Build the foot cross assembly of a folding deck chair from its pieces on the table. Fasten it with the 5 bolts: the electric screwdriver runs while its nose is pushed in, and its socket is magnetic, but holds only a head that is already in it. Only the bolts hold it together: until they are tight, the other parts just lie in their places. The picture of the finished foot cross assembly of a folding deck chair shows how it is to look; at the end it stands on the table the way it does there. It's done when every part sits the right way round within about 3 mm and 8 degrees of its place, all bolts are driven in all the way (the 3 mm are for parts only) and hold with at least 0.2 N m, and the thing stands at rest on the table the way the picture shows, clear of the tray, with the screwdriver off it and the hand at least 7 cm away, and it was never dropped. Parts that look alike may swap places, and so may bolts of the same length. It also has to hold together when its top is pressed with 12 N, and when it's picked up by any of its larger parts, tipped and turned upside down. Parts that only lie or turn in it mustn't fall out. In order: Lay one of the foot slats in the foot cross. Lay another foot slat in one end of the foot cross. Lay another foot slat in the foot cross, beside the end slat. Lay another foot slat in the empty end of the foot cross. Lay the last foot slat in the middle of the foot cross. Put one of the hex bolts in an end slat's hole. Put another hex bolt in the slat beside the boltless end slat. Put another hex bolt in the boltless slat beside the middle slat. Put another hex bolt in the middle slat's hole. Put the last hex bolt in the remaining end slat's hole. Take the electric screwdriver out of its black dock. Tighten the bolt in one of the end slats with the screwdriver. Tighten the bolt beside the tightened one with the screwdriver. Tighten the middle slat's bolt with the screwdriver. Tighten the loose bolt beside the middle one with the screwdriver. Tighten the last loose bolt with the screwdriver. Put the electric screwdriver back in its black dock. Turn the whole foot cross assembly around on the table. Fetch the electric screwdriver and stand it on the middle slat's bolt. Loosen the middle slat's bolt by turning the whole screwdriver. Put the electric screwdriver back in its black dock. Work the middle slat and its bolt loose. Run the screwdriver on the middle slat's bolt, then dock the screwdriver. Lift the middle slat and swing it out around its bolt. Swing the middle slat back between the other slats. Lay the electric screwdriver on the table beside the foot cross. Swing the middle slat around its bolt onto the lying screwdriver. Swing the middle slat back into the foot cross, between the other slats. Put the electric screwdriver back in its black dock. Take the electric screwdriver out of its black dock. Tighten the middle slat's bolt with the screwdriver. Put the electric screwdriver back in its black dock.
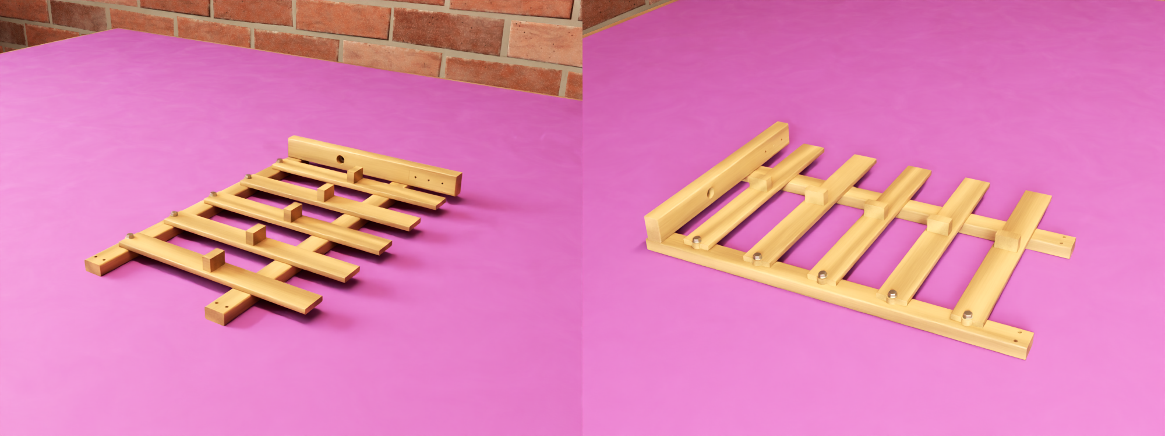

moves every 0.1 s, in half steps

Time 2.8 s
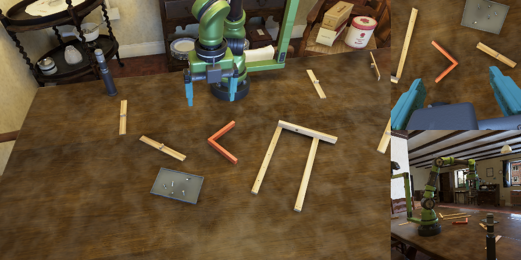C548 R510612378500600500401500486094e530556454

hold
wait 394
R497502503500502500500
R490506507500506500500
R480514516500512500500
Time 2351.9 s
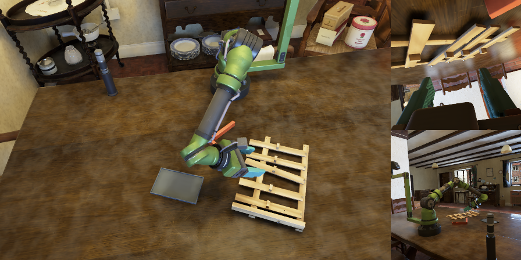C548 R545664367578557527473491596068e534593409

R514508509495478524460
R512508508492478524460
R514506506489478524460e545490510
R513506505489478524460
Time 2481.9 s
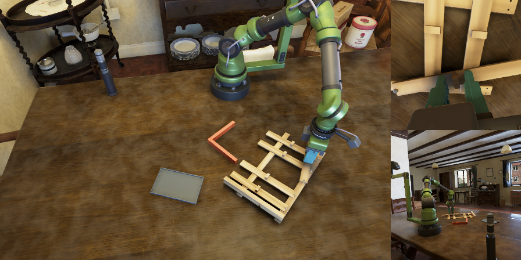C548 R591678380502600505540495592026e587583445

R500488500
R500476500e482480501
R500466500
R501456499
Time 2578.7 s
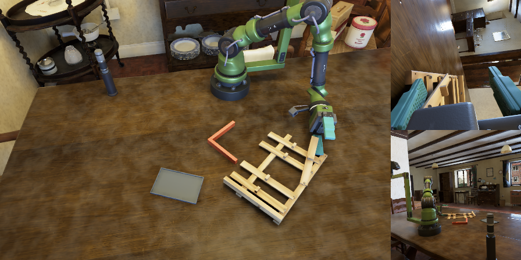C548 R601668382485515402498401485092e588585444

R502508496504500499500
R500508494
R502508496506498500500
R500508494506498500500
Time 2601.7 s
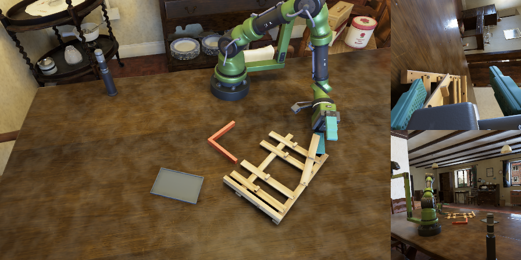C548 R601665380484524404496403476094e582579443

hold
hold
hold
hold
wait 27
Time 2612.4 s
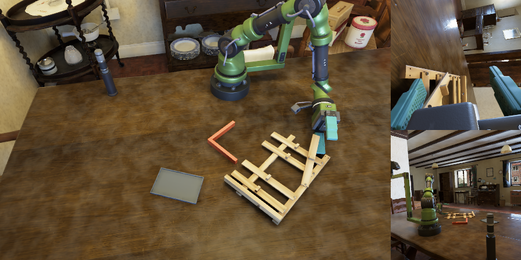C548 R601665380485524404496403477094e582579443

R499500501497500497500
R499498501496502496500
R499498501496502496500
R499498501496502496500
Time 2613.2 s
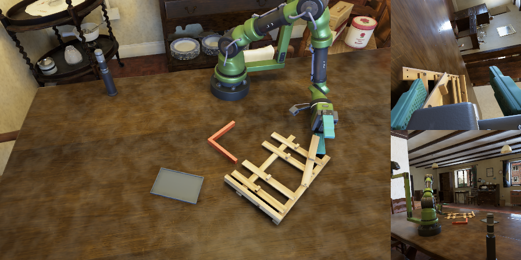C548 R600665381484518403489402484094e585581443

R499500501496502496500
R499500501495500494500
R496498501496500496500
R497498500496500496500
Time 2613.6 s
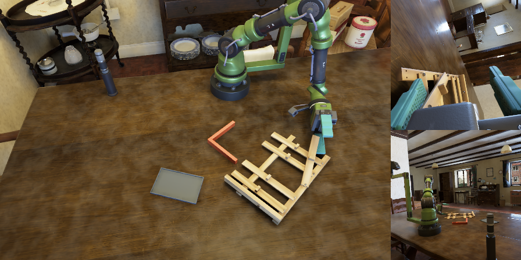C548 R600665381484515402486402487094e586582444

hold
R500500500499502499500
hold
hold
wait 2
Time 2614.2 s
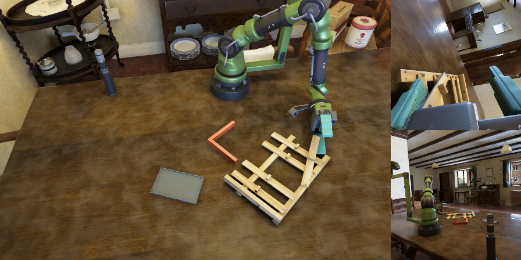C548 R600665381484514402484402488094e586583444

hold
hold
hold
hold
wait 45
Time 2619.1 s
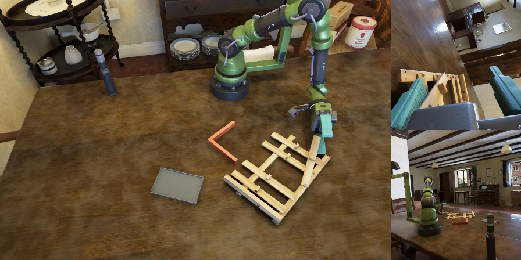C548 R600665381484514402484402488094e586582444

hold
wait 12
R500502500500500503500
R501504499503500506500
R503504500503498506500
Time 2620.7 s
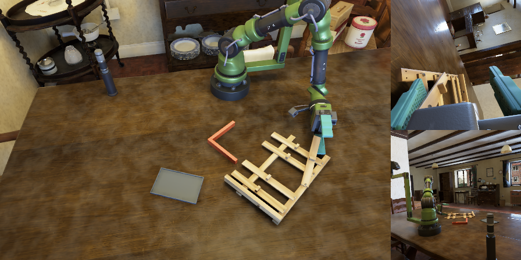C548 R600665381483515402486402488094e586583444

R503504500501498507500
R504504499503498509500
R504504499504500507500
R504504499503500506500
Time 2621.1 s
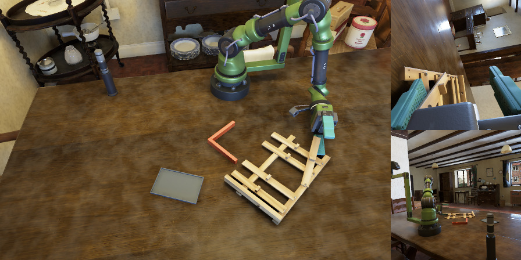C548 R600666381484516403492401486094e587583444

R504504499501502504500
R504502496503502503500
R504502496
R504500496501502501500
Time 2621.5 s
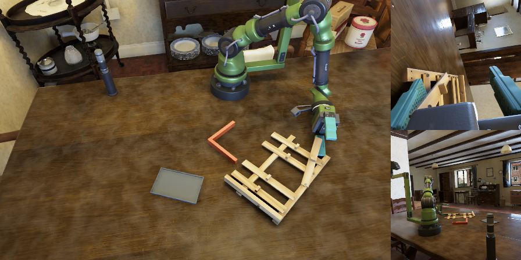C548 R601667380482517403494401484094e587584443

R504500496503502503500
R503500497
R503502497501502501500
R503502497501502501500
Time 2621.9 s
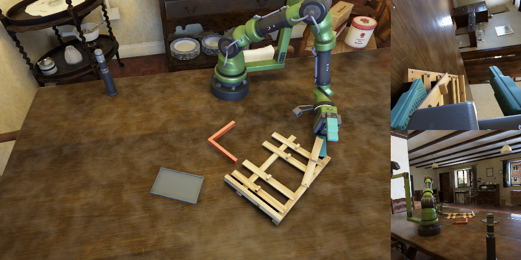C548 R602667380481518404495402483094e587584443

R503500497501500501500
hold
hold
hold
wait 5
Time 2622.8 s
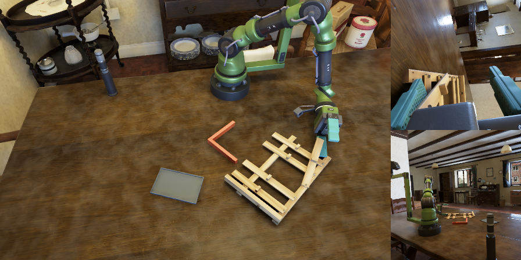C548 R602667379481518404496402482094e587584443

hold
hold
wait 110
R500498500
R500496500500500503500
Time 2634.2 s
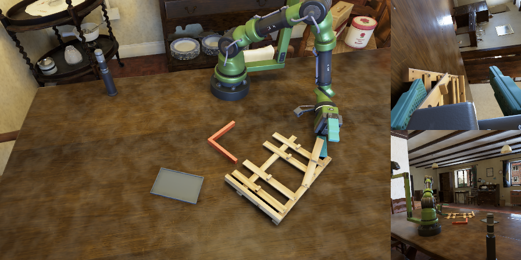C548 R602667379481518404496402482094e587584443

R500496500
R500496500501500501500
R500496500501500501500
R500496500500500503500
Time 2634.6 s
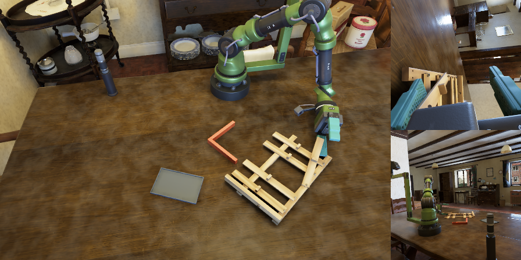C548 R602666379480518404498402482094e587583443

R500496500
R501496499501500501500
R500498500501498501500
hold
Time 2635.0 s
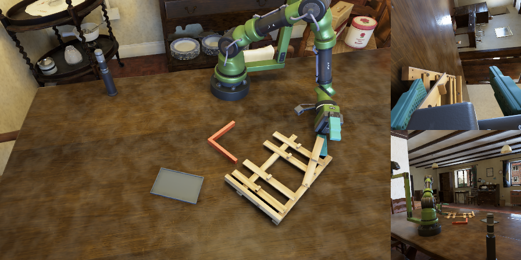C548 R602665379481518404500402482094e586583444

hold
hold
hold
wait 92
R500498500
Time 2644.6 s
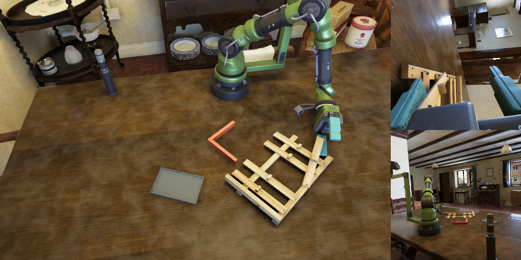C548 R602665379481518404500402482094e586583444

hold
R500498500
R500496500
hold
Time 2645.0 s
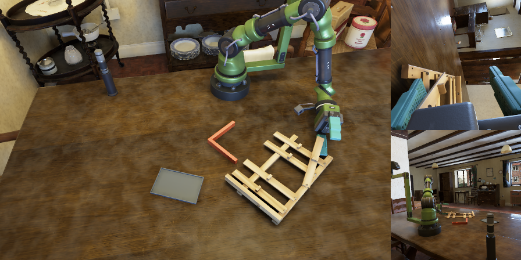C548 R602665379481518404500402482094e586582444

R500498500
R500498500
R500496500
hold
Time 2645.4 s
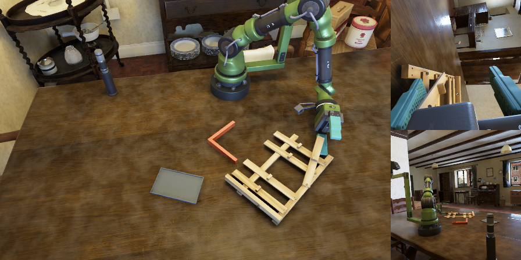C548 R602664379481518404500402482094e586582444

hold
hold
hold
hold
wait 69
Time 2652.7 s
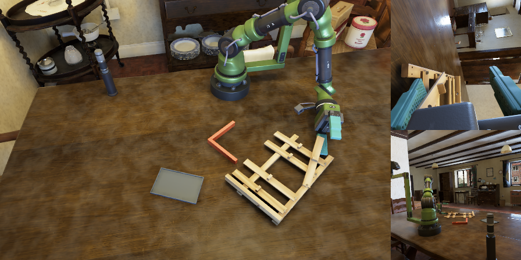C548 R602664379481518404500402482094e586582444

hold
hold
hold
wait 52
R500502500
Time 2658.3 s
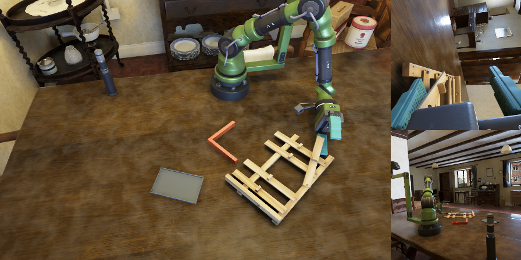C548 R602664379481518404500402482094e586582444

R499504501497500500500
R500504503
R500504503497500500500
R501504501496500498500
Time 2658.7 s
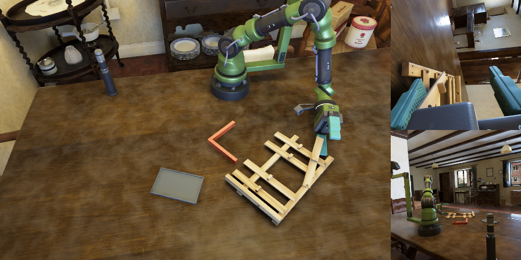C548 R602665379481516403499401483094e587583444

R500506500
R500504500497500500500
R500504500
R501504501496502498500
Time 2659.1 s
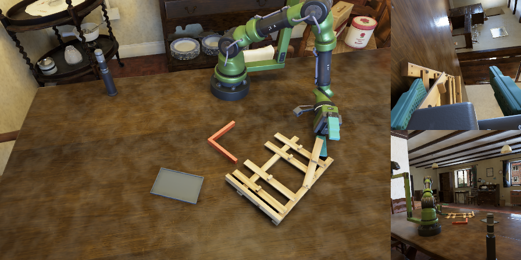C548 R602666380481514403499401486094e589585444

R500504503
R499504501499500499500
R499504501
hold
